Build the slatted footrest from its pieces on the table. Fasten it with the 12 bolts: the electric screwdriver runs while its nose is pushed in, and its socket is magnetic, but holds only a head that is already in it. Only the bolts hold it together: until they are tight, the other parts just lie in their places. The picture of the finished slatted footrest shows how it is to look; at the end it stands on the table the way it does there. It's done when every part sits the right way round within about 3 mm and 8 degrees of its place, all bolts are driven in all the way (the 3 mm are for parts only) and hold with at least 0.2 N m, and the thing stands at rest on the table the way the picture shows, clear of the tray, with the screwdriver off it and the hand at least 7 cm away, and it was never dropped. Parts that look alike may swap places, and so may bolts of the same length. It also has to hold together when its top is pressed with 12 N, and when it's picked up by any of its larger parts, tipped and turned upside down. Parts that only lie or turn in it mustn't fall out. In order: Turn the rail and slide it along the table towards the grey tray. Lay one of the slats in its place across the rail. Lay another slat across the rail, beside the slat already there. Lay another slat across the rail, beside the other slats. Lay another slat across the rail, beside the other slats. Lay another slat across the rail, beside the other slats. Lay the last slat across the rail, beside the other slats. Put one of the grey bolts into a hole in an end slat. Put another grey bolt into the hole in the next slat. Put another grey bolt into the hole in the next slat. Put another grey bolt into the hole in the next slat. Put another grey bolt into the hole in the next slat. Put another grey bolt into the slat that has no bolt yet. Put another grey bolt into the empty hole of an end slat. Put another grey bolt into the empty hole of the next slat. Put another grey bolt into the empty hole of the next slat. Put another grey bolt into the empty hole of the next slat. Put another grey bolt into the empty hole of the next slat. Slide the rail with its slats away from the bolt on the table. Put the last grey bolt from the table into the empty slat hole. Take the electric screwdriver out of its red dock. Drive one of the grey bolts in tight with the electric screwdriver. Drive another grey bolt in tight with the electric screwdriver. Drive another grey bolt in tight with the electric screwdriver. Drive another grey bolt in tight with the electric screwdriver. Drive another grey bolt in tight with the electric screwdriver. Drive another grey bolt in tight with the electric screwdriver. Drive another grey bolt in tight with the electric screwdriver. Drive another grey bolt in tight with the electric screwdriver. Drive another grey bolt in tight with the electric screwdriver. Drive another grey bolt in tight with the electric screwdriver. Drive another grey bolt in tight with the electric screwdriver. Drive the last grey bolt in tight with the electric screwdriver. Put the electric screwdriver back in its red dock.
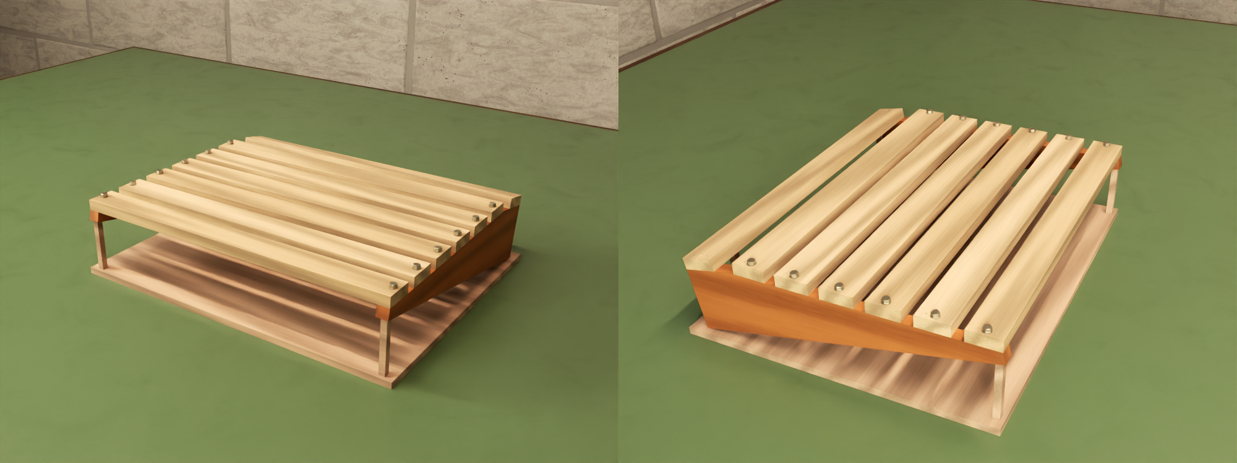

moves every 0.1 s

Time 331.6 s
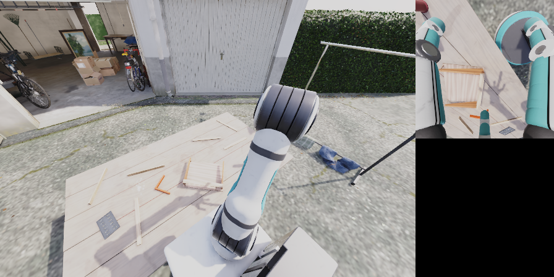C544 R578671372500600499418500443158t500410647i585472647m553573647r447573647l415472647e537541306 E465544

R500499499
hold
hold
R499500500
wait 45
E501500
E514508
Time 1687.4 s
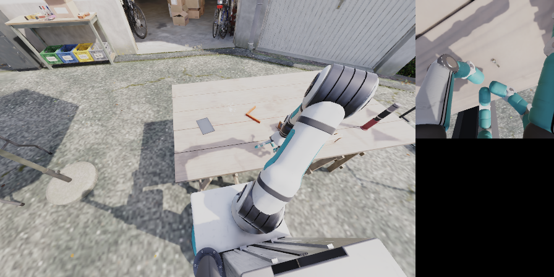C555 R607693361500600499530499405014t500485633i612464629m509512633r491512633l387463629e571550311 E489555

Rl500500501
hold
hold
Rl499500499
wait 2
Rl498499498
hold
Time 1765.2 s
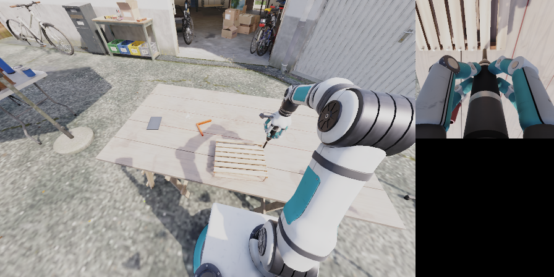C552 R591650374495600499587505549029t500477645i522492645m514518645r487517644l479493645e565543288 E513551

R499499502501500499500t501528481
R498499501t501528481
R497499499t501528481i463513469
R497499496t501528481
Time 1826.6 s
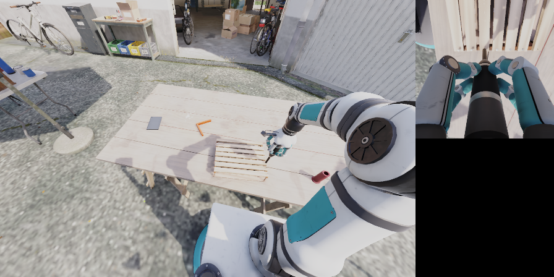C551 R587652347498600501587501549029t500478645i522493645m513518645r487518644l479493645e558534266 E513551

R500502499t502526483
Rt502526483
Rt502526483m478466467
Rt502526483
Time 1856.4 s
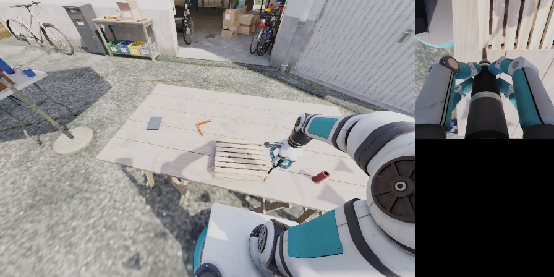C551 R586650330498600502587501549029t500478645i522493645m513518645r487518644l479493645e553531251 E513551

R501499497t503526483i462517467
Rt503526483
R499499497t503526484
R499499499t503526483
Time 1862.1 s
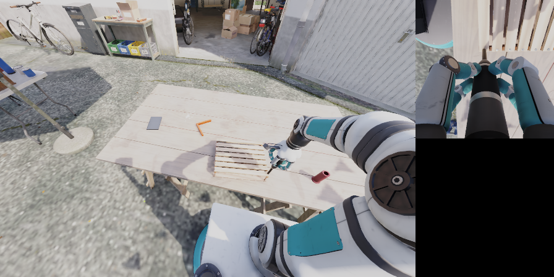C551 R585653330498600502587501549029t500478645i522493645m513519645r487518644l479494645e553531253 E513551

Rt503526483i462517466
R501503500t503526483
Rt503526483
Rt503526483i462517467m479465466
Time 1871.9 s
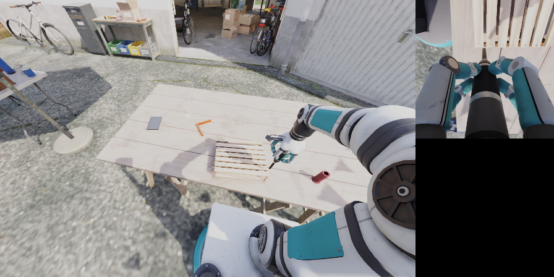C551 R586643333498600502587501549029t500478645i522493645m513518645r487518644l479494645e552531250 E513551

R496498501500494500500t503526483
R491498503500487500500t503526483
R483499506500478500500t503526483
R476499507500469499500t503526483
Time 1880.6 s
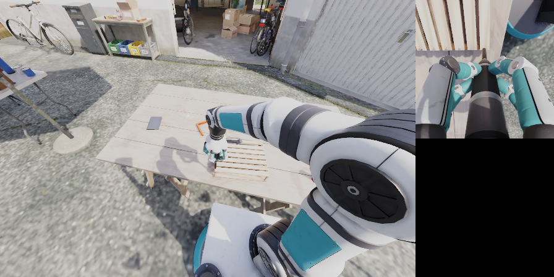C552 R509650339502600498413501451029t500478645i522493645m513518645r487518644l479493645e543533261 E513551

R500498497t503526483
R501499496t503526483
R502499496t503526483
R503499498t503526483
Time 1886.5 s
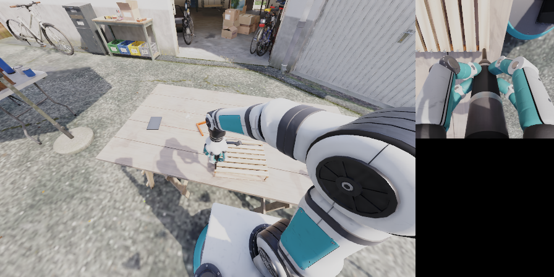C551 R510652339503600498413501451029t500478645i522493645m513518645r487518644l479493645e543533263 E513551

R501503499t503526483
R501503499t503526483
Rt503526483
R501503499t503526483
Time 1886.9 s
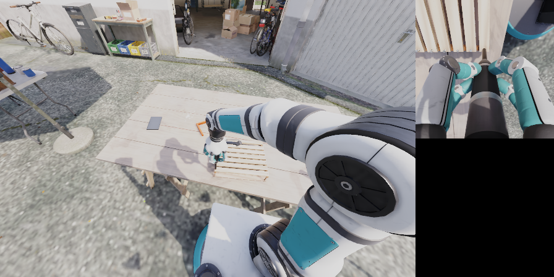C551 R510653339503600498413501451029t500478645i522493645m513518645r487518644l479493645e543533263 E513551

Rt503526483
Rt503526483
Rt503526483
Rt503526483
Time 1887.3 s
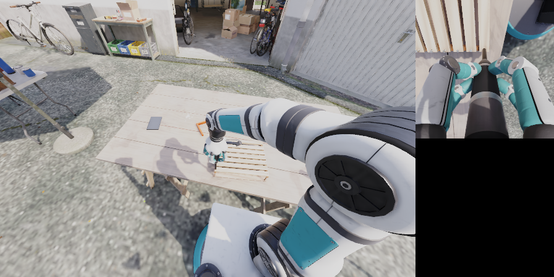C551 R510653339503600498413501451029t500478645i522493645m513518645r487518644l479493645e543533263 E513551

R501503499t503526483
Rt503526483
Rt503526483m478465467
R501503499t503526483
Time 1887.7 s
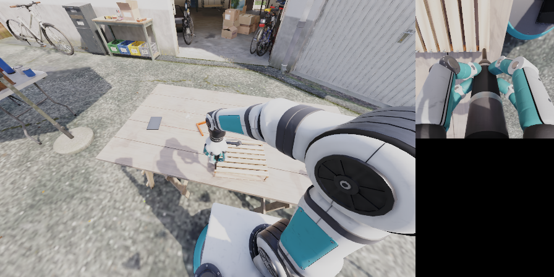C551 R510653339503600498413501451029t500478645i522493645m513518645r487518644l479493645e543533263 E513551

Rt503526483
Rt503526483
Rt503526483
Rt503526483r522471473
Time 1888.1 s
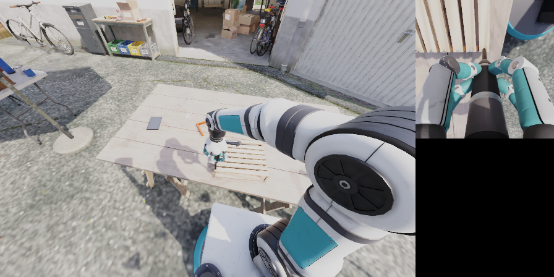C551 R510653339503600498413501451029t500478645i522493645m513518645r487518644l479493645e543533263 E513551

Rt503526483
Rt503526483
Rt503526483i464517468m478465466
Rt503526483i464520468m476469469r518470473l530504479
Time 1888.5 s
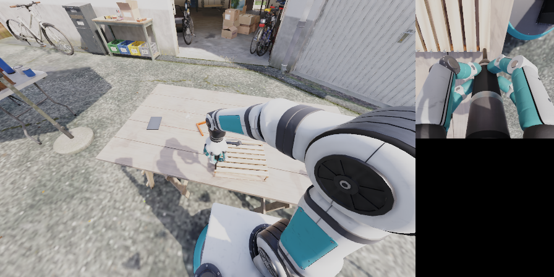C551 R510653339503600498413501450029t500478645i522491645m516517645r490519644l480495644e543533263 E513551

Rt503526483i464520468
Rt503526483
Rt503526483i462519466m477466466l530507479
Rt503526483i462519465m477465465
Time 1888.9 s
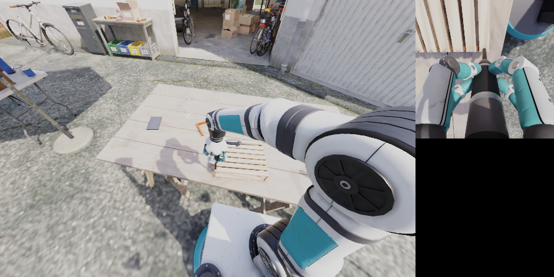C551 R510653339503600498413501451029t500478645i522493645m513518645r487517644l480493645e543533263 E513551

Rt503526483m478465466
Rt503526483i463518466m478466467
R501500499t503526483i463518467
R501496499t503526483l530508479
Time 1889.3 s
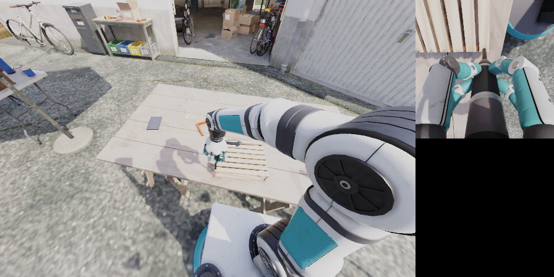C551 R510653339503600498413501451029t500478645i522493645m513518645r487517644l479493645e543533263 E513551

R501494499t503526483m478466466
R501495499t503526483i462518466m478465466
R500495497501500499500t503526483i461518464m477465465
R498495493504500498500t503526483m478465465
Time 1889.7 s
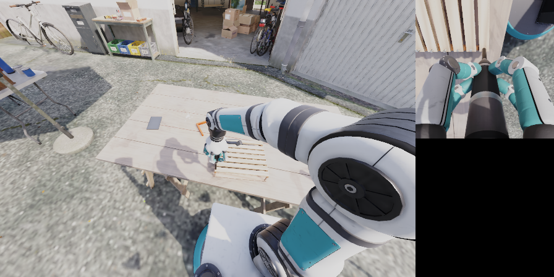C552 R510652338503600498413502451029t500478645i522493645m513519645r487517644l479493645e543533261 E513551

R500496494504500501500t503526483r522471472
R507496499500500506500t503526483i462518465
R507496506495500506500t503526483m478464464
R500496509492500500500t503526483m479465466l530509479
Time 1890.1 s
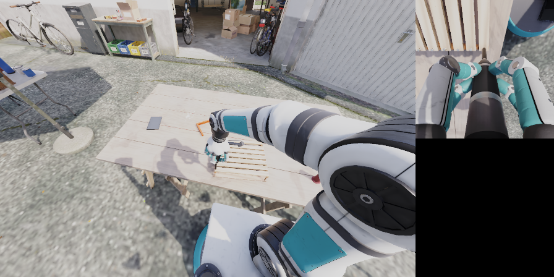C551 R511651338499600499413498451029t500478645i522493645m513519645r486517644l479493645e544532260 E513551

R494498506495500495500t503526483
R493498497501500494500t503526483
R498497492504500497500t503526483i461517465m478464465
R503497494503500501500t503526483l530510479
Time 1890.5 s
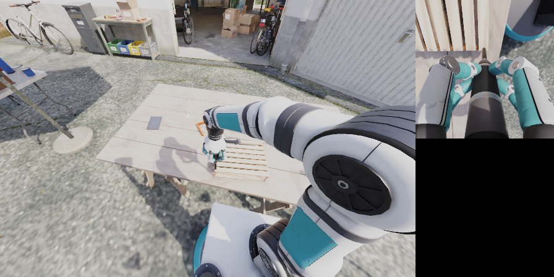C552 R509651338505600497413503451029t500478645i522493645m513519645r486517644l479493645e543533262 E513551

R505498501501500503500t503526483m479464465r523472472
R504498505t503526483m479464466
R502498507t503526483i462517466
R501498508t503526483
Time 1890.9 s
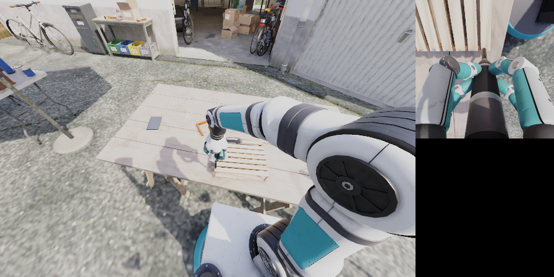C552 R510651340502600498413501451029t500478645i522493645m513519645r487517644l479493645e543533263 E513551

R502498506t503526483
R502498503t503526483
Rt503526483
Rt503526483
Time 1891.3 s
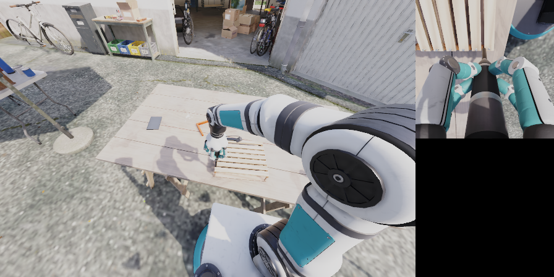C552 R510651342502600497413501451029t500478645i522493645m513519645r487517644l479493645e543533264 E513551

Rt503526483
Rt503526483
Rt503526483l530510479
Rt503526483i462516466
Rt503526483
Rt503526483m479464466
Rt503526483
Rt503526483
Rt503526483
Rt503526483
Rt503526483
Rt503526483
R501497499t503526483
R501495500t503526483l530511479
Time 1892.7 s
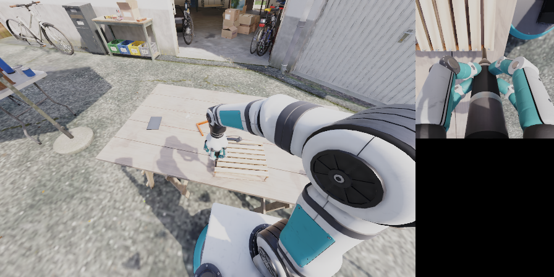C552 R510651342503600497413501451029t500478645i522493645m513519645r487517644l479493645e543533264 E513551

R501494503t503526483
R501493506t503526482m480464466
R502494509t503526482
R502496510501500501500t503526483i462516467
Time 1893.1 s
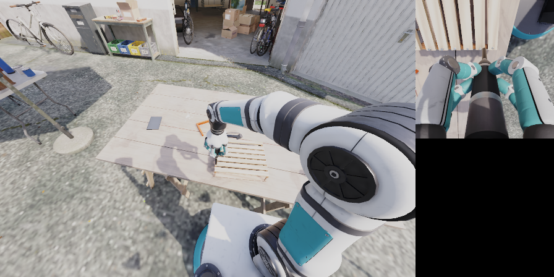C552 R511649345502600498413501451029t500478645i522493645m513518645r487518644l479494645e542534265 E513551

R502499507t503526483m480465467
R502500503t503526483
Rt503526483l530510479
Rt503526483m479464466
Rt503526483
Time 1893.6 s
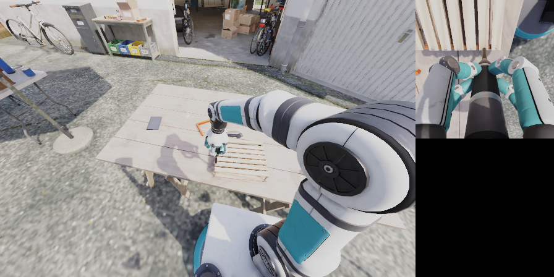C552 R511649347502600498413501451029t500478645i522493645m513518645r487518644l479494645e542534267 E513551

R500498499t503526483
Rt503526483m479465467
Rt503526483
Rt503526483
Rt503526483m479464466
Rt503526483
Rt503526483
Rt503526483m479465467
Rt503526483
Rt503526483
Rt503526483m479464466
Rt503526483
Rt503526483
Rt503526483m479465467
R501498499t503526483
R501499500t503526483
R501500501t503526483m479465466
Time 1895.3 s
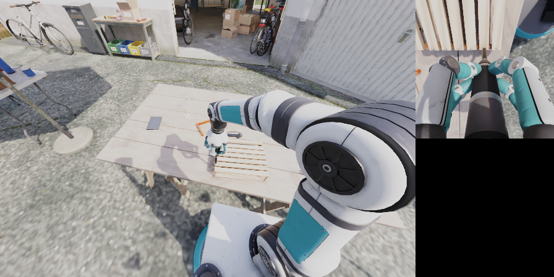C552 R511650347502600498413501451029t500478645i522493645m513518645r487518644l479494645e542534267 E513551

R501499501t503526483
R501498500t503526483i462517467
R500498499t503526483l530509478
R499498498t503526483
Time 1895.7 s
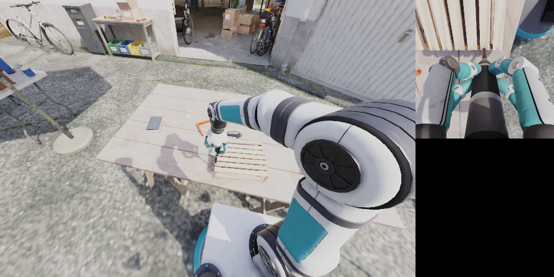C552 R511650348502600498413501451029t500478645i522493645m513518645r487518644l479493645e542534267 E513551

R499498497t503526483
R500498496t503526483
R501498496t503526483
R503498497t503526483
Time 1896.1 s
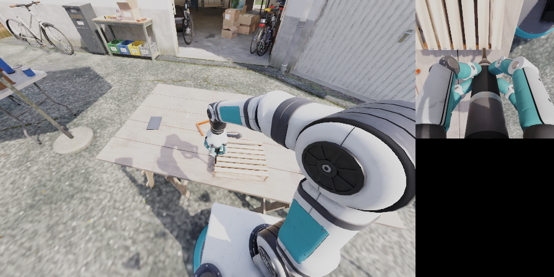C552 R510650347502600498413501451029t500478645i522493645m513518645r487517644l479493645e542534267 E513551

R504498499t503526483
R504499500t503526483
R502499502t503526483
R501499503t503526483m480465467
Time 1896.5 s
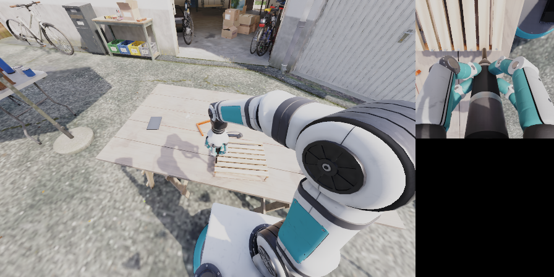C551 R511650347502600498413500451029t500478645i522493645m513518645r487518644l479493645e542534267 E513551

R500499503t503526483
R498499501t503526483i463516468m479465467
R497499499t503526483m479465466
R498499497t503526483
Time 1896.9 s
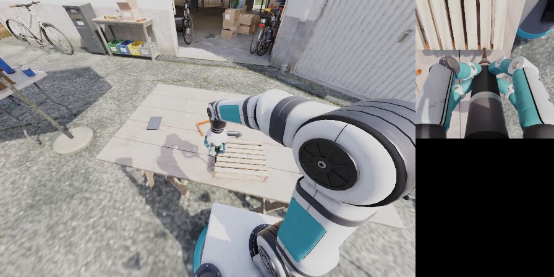C552 R510650348502600498413501451029t500478645i522493645m513518645r487517644l479493645e541534268 E513551

R499499496t503526483i462517467
R501499495t503526483
R503499495t503526483r523472472
R504499497t503526483
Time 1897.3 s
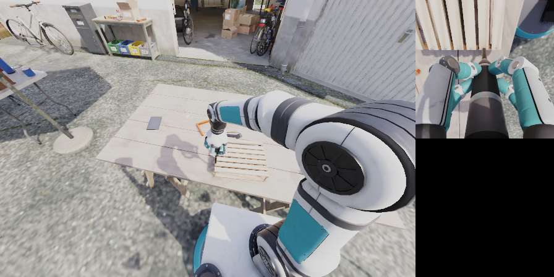C552 R511650347502600498413501451029t500478645i522493645m513518645r487518644l479493645e542534267 E513551

R504499499t503526483
R503499500t503526483m480465467
R501499501t503526483
R499499501t503526483m479465467
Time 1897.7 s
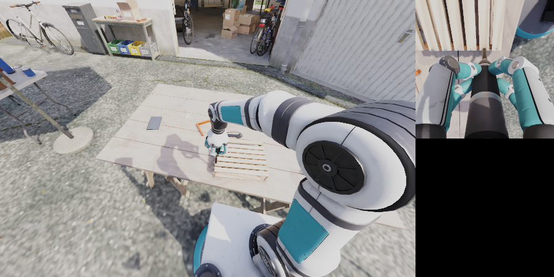C552 R511650347501600498413500451029t500478645i522493645m513518645r487518644l479493645e542534267 E513551

R499500500t503526483i463516468
Rt503526483
Rt503526483
Rt503526483
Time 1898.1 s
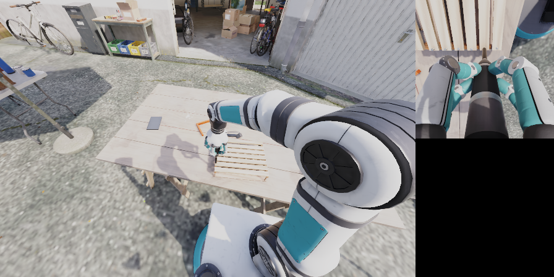C552 R511650347502600498413501451029t500478645i522493645m513518645r487518644l479493645e542534268 E513551

Rt503526483
Rt503526483i463517468
Rt503526483
R501499499t503526483
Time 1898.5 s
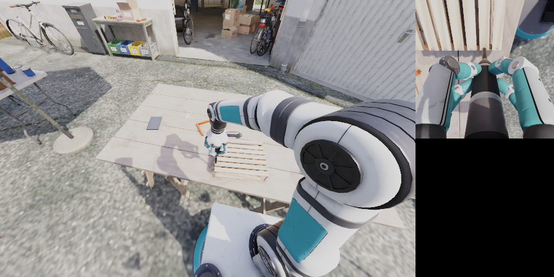C552 R511650347502600498413501451029t500478645i522493645m513518645r487518644l479493645e542534268 E513551

R500498498t503526483
R500497499t503526483
Rt503526483m479464466
R501498501t503526483
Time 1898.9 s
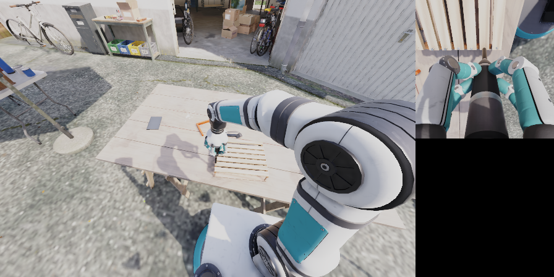C552 R511650347502600498413501451029t500478645i522493645m513518645r487518644l479493645e542534267 E513551

Rt503526483i462517467m479465467
R502498500t503526483i463517468
R502498499t503526483
R503498498t503526483
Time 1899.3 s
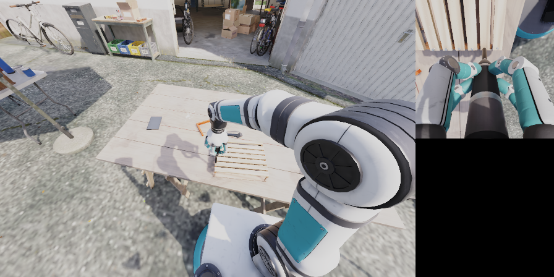C552 R511650348502600498413501451029t500478645i522493645m513518645r487518644l479493645e542534268 E513551

R502498497t503526483i462517467
R501498497t503526483
R499498497t503526483i463517468
Rt503526483m479465466
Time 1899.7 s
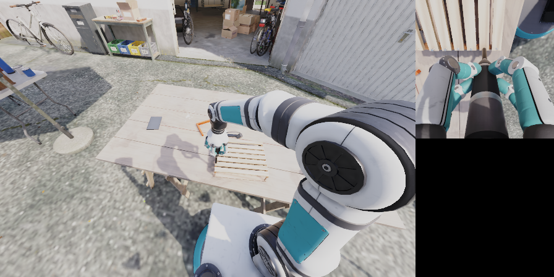C552 R511650347502600498413501451029t500478645i522493645m513518645r487518644l479493645e542534267 E513551

R499499499t503526483
R499498500t503526483
R499498501t503526483
R500498501t503526483l530510478
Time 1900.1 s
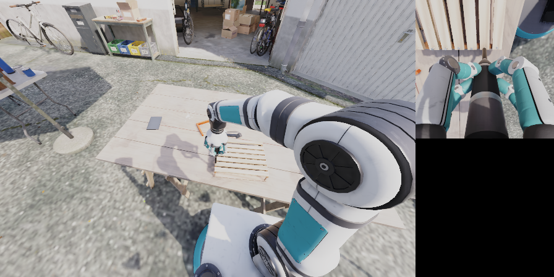C552 R510650348502600498413501451029t500478645i522493645m513518645r487518644l479493645e542534267 E513551

R502499501t503526483m480465467
R504499500t503526483
R504499498t503526483
R503499497t503526483
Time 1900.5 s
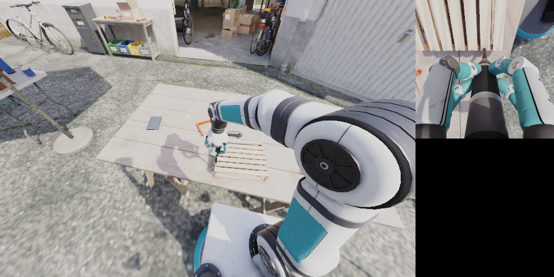C552 R511650348502600498413500451029t500478645i522493645m513518645r487518644l479494645e542534268 E513551

R502499496t503526483
R501499497t503526483m479465467
R499498498t503526483
R498499500t503526483
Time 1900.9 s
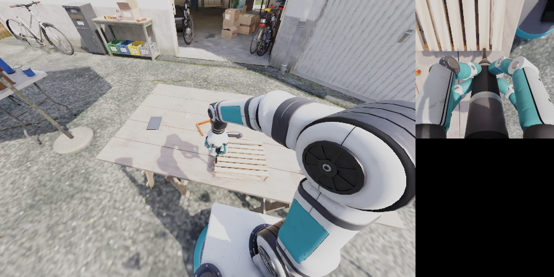C552 R511650347502600498413501451029t500478645i522493645m513518645r487518644l479494645e542534267 E513551

Rt503526483
Rt503526483
R501499499t503526483
Rt503526483l530509478
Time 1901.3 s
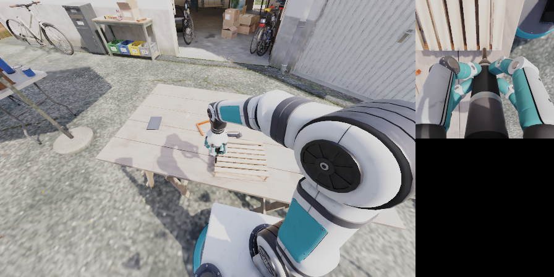C552 R511650347502600498413501451029t500478645i522493645m513518645r487518644l479494645e542534267 E513551

Rt503526483
Rt503526483
Rt503526483
Rt503526483
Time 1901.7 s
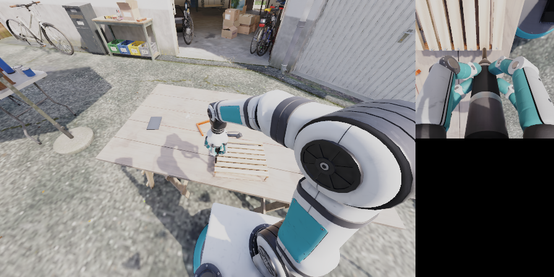C552 R511650347502600498413501451029t500478645i522493645m513518645r487518644l479494645e542534267 E513551

R503497498t503526483
Rt503526483
R502497500t503526483i462517467
R501497502t503526483i463517468
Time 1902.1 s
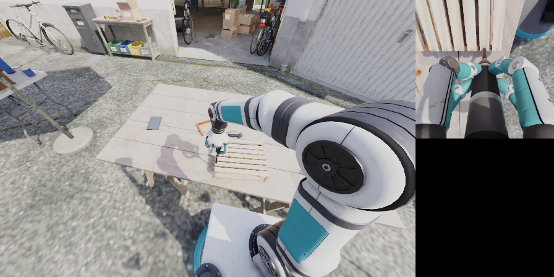C552 R511650347502600498413501451029t500478645i522493645m513518645r487518644l479493645e542534267 E513551

R499498502t503526483
R498498500t503526483
R497498497t503526483
R498498496t503526483
